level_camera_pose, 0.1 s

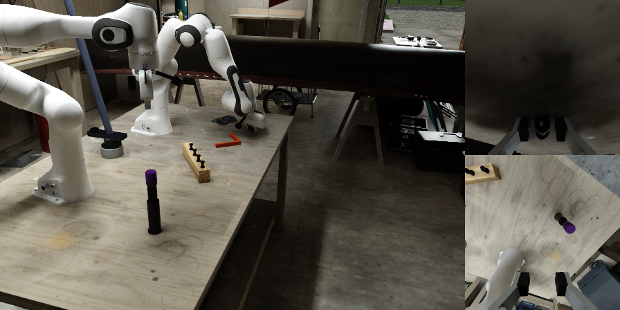R -255 349 1180, 0 100 0, 21 0 -98, 31. L 118 734 2026, 19 96 18, -70 0 72, 30. Camera 1511, 1 40 92, 100 -2 0
R436587545500600500521500402031 L529684757519596518430500572030

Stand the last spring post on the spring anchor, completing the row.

L529684757519596518430500572003
